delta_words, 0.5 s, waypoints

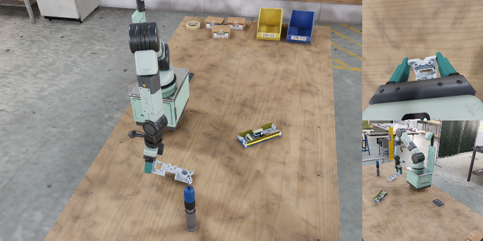R -186 1101 1033, -19 98 3, 13 0 99, 68. Camera 1183, -3 65 76, 100 5 0

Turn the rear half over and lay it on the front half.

R right 13 up 81 away 10 tipaway 7 cw 9 tipleft 32 close 10
